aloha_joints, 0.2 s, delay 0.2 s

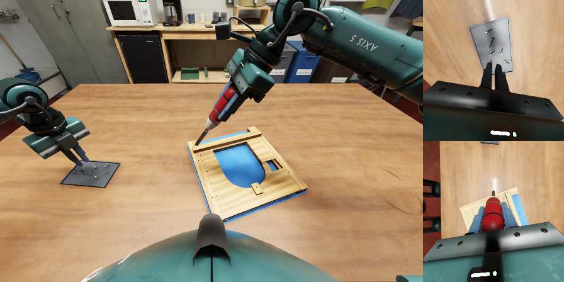R joints 96 35 -74 102 -70 80 -33, 431 -24 238, -1 51 -86, 97 20 10, 34. L joints 78 76 -76 107 -92 93 -90, 408 389 78, 0 0 -100, 86 -51 0, 8. Torso joints 272. Base. Head 0 44. Camera 112 0 444, 72 0 -69, 0 -100 0
[1.356, 1.332, -1.324, 1.872, -1.604, 1.621, -1.569, 0.07, 1.681, 0.605, -1.292, 1.779, -1.219, 1.390, -0.574, 0.31, 0.272, 0.000, 0.000, 0.000, 0.001, 0.767]

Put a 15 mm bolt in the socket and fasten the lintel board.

[1.294, 1.347, -1.353, 1.888, -1.641, 1.539, -1.565, 0.08, 1.681, 0.606, -1.291, 1.779, -1.218, 1.390, -0.574, 0.00, 0.272, 0.000, 0.000, 0.000, 0.002, 0.767]
